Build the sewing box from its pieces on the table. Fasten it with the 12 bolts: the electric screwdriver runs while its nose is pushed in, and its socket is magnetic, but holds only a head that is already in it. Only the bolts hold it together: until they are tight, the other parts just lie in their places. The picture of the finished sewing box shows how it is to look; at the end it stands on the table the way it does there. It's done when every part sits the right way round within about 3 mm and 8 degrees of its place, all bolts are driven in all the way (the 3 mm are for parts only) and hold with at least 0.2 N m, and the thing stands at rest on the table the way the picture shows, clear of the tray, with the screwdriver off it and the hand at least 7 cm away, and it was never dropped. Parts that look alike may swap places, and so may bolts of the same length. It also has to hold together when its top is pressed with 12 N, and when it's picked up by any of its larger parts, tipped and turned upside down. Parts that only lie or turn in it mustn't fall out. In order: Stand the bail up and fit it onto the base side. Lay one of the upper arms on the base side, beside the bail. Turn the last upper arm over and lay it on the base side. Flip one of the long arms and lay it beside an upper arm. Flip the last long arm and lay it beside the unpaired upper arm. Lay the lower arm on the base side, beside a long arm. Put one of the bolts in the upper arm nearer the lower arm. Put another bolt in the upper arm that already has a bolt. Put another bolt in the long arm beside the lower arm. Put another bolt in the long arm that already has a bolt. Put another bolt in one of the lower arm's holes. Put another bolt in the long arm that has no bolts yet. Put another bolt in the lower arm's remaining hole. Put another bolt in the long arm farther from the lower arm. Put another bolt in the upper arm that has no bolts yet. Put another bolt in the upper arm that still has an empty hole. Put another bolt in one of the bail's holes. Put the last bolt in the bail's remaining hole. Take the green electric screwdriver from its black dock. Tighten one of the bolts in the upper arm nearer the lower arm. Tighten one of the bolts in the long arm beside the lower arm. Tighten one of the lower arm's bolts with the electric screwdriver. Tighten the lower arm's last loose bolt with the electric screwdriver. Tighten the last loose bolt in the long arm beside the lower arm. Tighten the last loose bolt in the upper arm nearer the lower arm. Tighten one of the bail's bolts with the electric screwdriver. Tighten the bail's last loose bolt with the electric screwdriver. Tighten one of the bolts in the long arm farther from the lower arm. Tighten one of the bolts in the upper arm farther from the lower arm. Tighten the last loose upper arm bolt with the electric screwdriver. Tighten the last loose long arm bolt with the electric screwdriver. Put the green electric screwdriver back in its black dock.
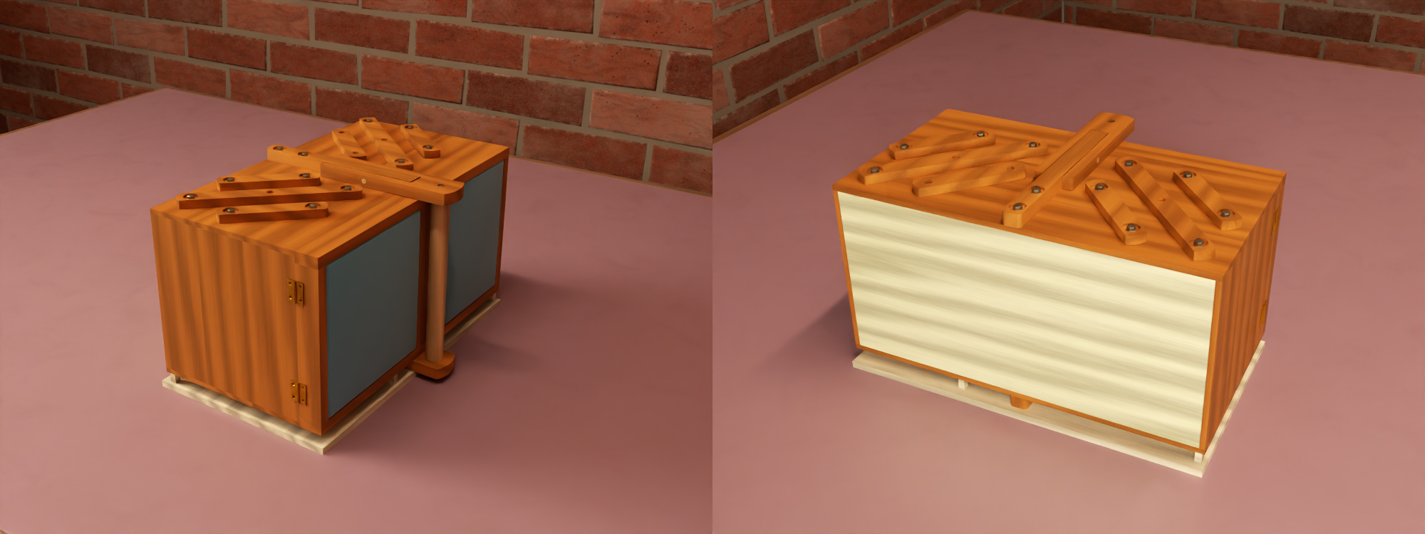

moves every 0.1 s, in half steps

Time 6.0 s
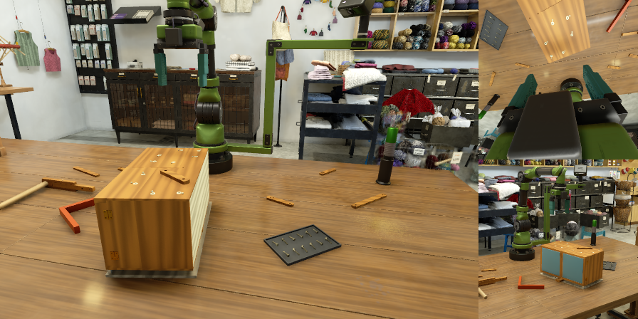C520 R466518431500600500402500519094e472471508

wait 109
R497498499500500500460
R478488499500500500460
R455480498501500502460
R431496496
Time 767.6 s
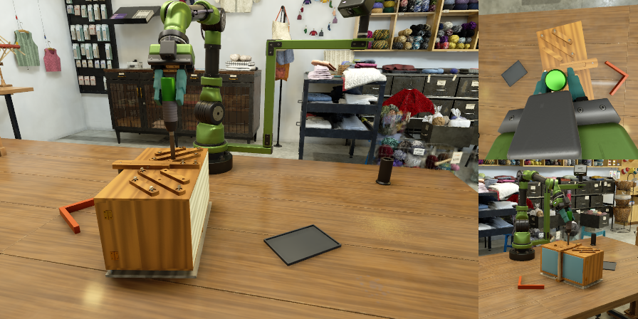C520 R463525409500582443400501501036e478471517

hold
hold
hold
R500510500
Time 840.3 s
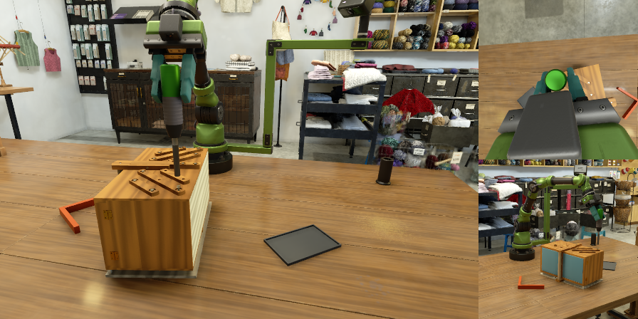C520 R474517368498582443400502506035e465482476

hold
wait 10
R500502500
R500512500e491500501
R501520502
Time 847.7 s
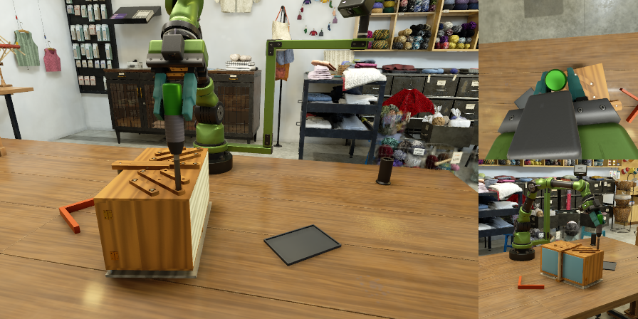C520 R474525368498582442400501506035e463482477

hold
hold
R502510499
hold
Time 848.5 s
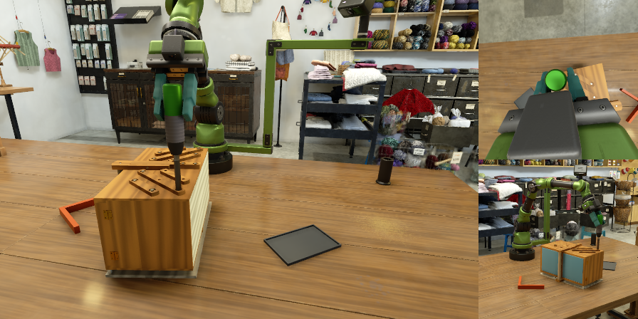C520 R474525368498582442400501505035e463482477

hold
hold
hold
hold
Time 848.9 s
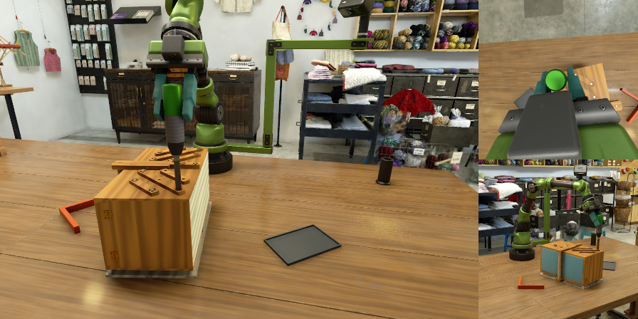C520 R474525368498582442400501506035e463482477

hold
hold
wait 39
R500506500
R501494502
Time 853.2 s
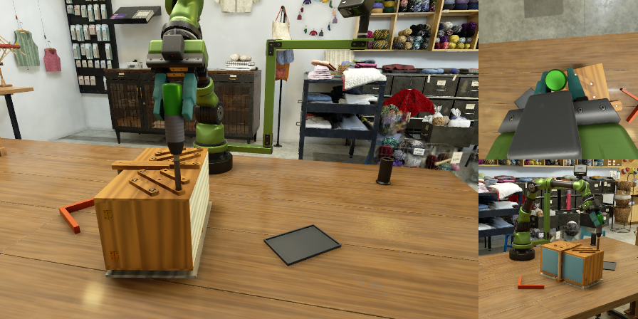C520 R474525368498582442400501506035e463482477

R501486502
R501484502
R501480502
hold
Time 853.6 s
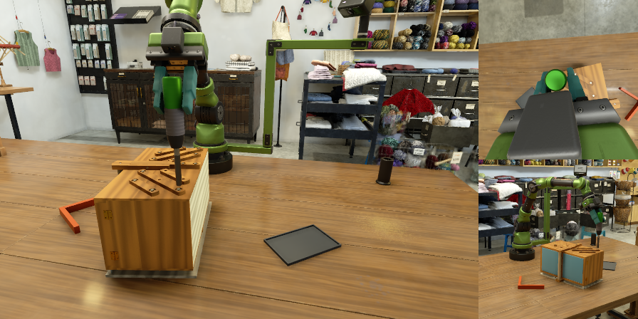C520 R474522368498582443400502506035e464482477

hold
hold
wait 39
R506488503500498500500
R524468509500496500500
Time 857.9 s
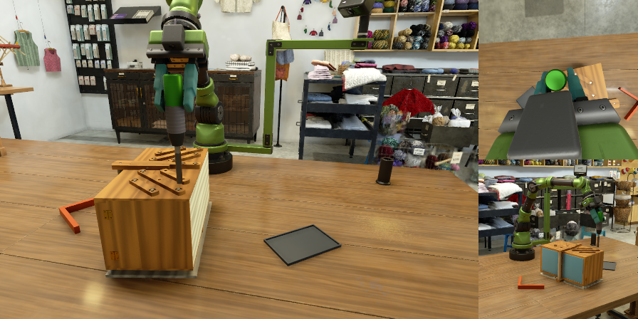C520 R475521368498582443400502505035e464482477

R549454518498484501500
R574458529498464501500
R592470539500450500500
R598480545500444500500
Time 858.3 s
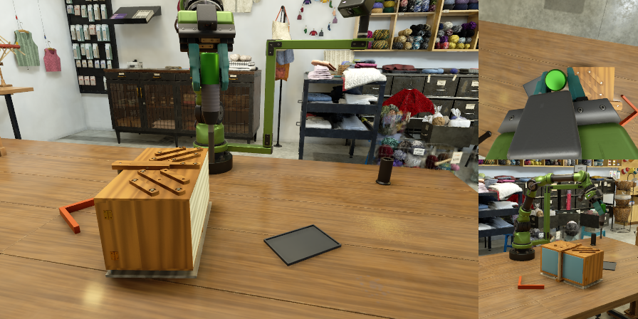C520 R492512375514582444403501477035e465480480

R601484550500444500500
R601488555502446499500
R599492558502446499500
R595496560500446500500
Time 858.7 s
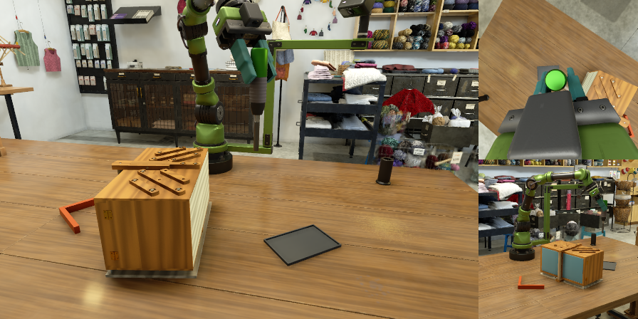C520 R514510387535582455420501440035e466478483

R591498565500446500500
R589500571500446500500e496500500
R584502574500448500500
R582504577500448500500
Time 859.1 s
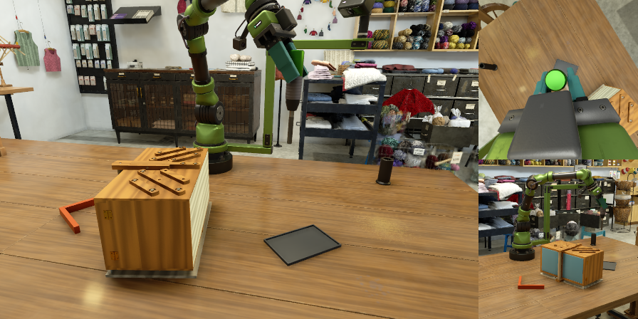C520 R533511402550582472450501414035e466478484

R580506578502448499500
R578508582502448499500
R575508581500450500500
R571510583500450500500
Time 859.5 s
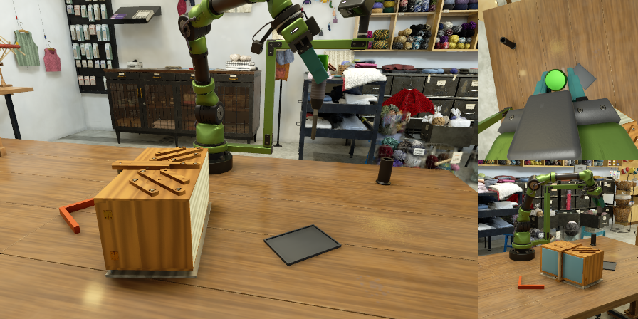C520 R549513420556582493486501401035e467478483

R569512587502450499500
R566516586502452499500
R565518587500454500500
R563518588500454500500
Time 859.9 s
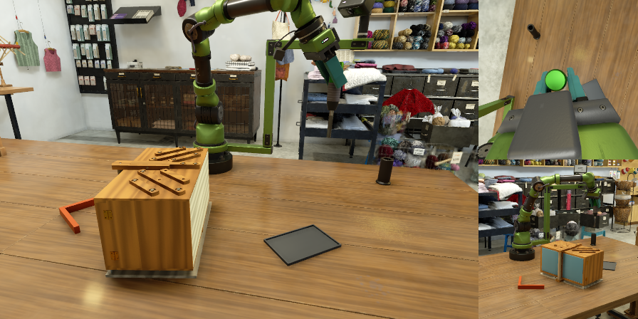C520 R564517439555582514522501402035e471480479

R563518588500456500500
R560520588500460500500
R557522587500466500500
R560524583502474499500
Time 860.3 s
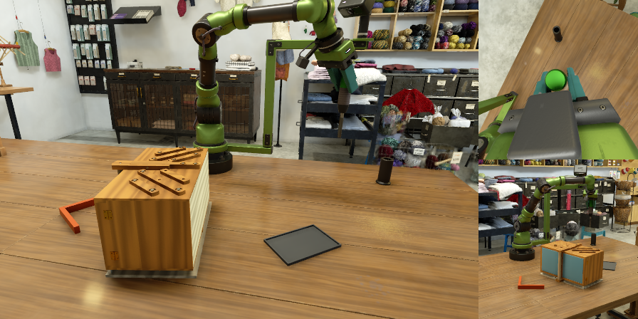C520 R577522458549582529548502412035e478483475

R562526580501484497500
R565528573499492498500e538510494
R570530568500498500500
R574532564
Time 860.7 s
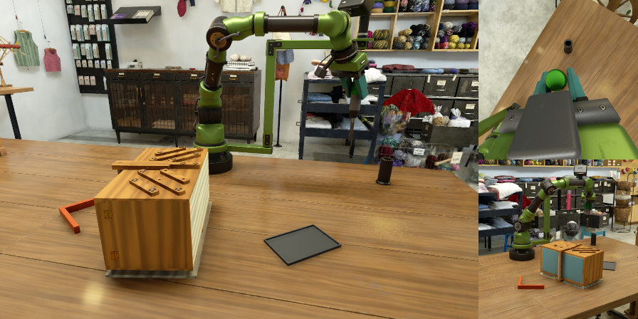C520 R590527472547582531554501416035e488485474

R578534554
R586534545
R591536533
R591534521
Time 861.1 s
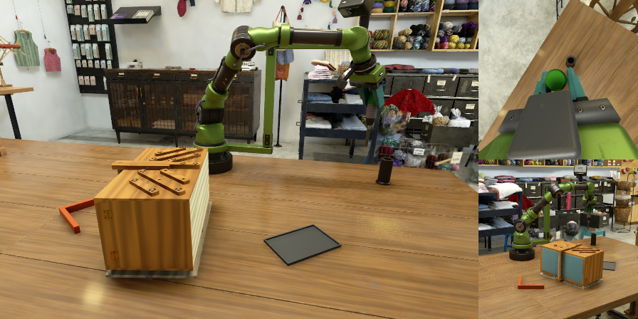C520 R608535483547582532554502416035e504491473

R587530510
R576526500
R559520491
R542512489
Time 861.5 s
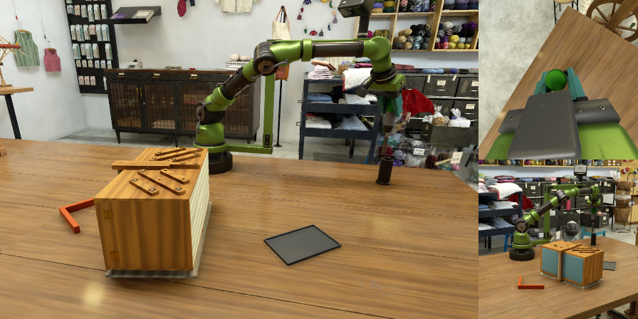C520 R625542484547582532553502415035e520502476

R527506491
hold
hold
hold
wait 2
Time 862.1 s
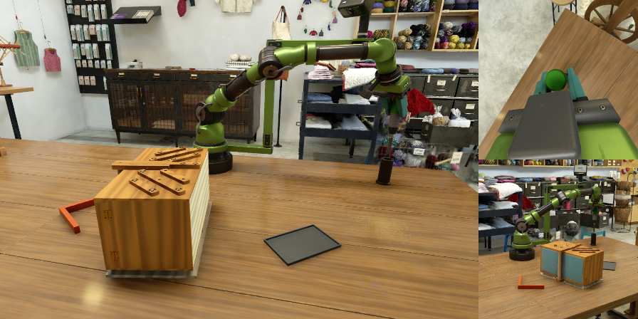C520 R627542483548582531553502415035e524505477

hold
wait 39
R500504500
R500528500
R499552498
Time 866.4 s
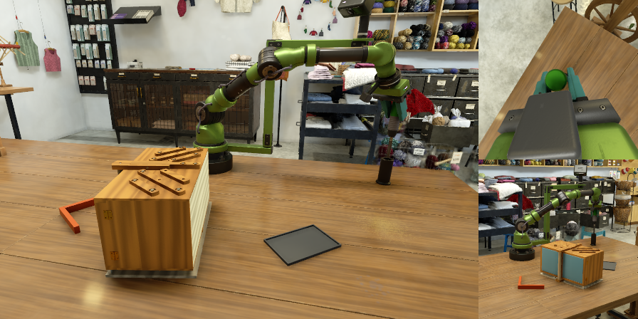C520 R627547483548582531553502415035e524505476

R499564498
R498564501
R498556501
R500546500
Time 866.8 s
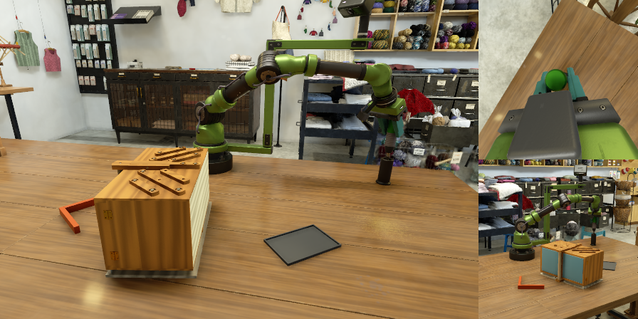C520 R627560483548582531553502415035e523508472

R499536498
R497526499
R499518498
R500514500
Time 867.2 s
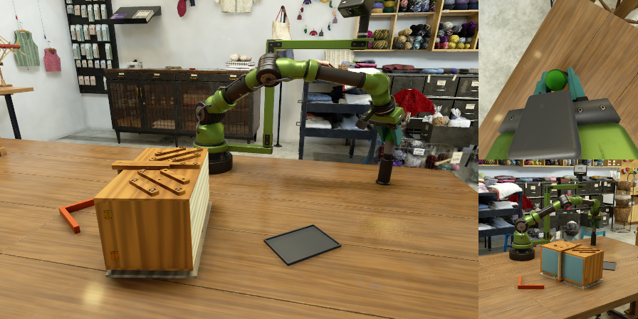C520 R627565482548582531553502415035e523510471

R501510502
R500506500
R499502498500500500500
hold
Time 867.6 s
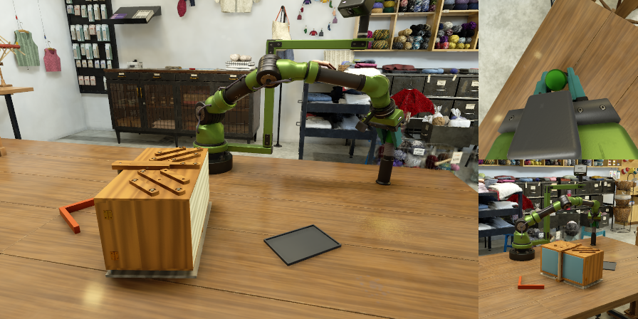C520 R627566483548582532553502415035e523510470

hold
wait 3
R500502500500500500525
hold
hold
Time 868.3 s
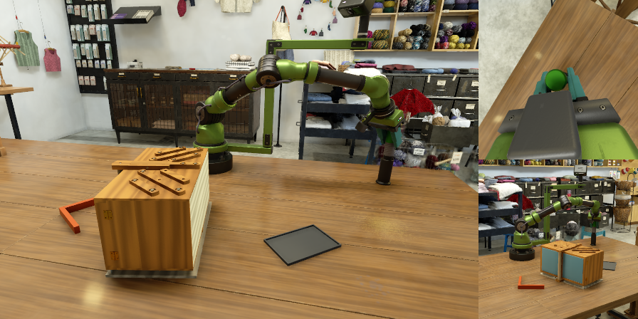C520 R628567483549581532553502415035e523510470

hold
hold
R500498500
R499494498
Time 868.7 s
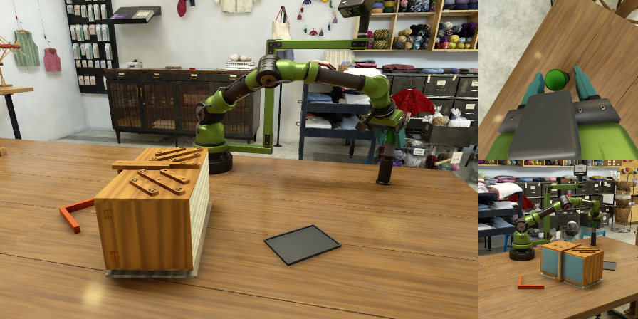C520 R627567483548582532553502415060e523510470

R495478496
R492462493
R489448493
R485442490
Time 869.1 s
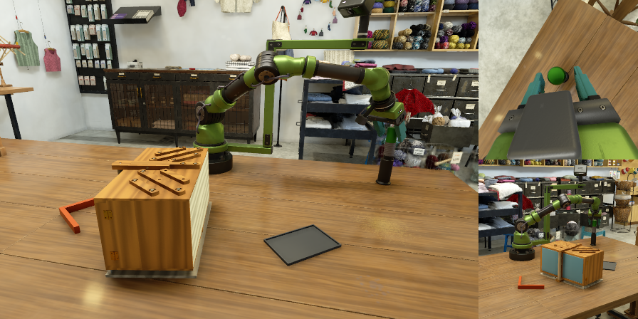C520 R626559481548582532553502415060e521507471

R483440491
R485444490
R489452493
R492464493
